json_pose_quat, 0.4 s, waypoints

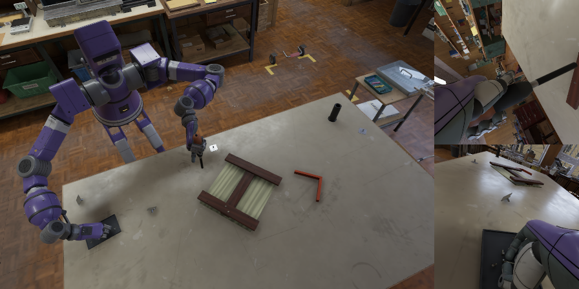R 476 -371 -2, -19 11 -97, 51 86 0, 0, tips 17 36 106, 18 58 108, 6 44 74, -10 40 66. L 624 151 311, 85 40 -33, -39 92 10, 0, tips 65 -96 78, 21 -30 74, 5 -26 66, -11 -25 62. Base. Camera 1135 -140 1119, -52 33 -79, 59 80 -5
{"right": {"position": [0.476, -0.371, -0.002], "rotation": [0.108, -0.265, -0.958, -0.028], "gripper": 0.000, "thumb": [0.017, 0.036, 0.106], "index": [0.018, 0.058, 0.108], "middle": [0.006, 0.044, 0.074], "ring": [-0.010, 0.040, 0.066]}, "left": {"position": [0.624, 0.151, 0.311], "rotation": [0.556, -0.135, 0.805, 0.153], "gripper": 0.000, "thumb": [0.065, -0.096, 0.078], "index": [0.021, -0.030, 0.074], "middle": [0.005, -0.026, 0.066], "ring": [-0.011, -0.025, 0.062]}, "base": [0.000, 0.000, 0.000]}

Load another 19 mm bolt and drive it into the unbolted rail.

{"right": {"rotation": [0.109, -0.265, -0.958, -0.028], "thumb": [0.017, 0.042, 0.106], "index": [0.019, 0.051, 0.108]}, "left": {"position": [0.623, 0.150, 0.312], "rotation": [0.556, -0.138, 0.805, 0.156], "thumb": [0.065, -0.096, 0.079], "index": [0.021, -0.030, 0.070], "middle": [0.005, -0.029, 0.061], "ring": [-0.011, -0.029, 0.058]}}
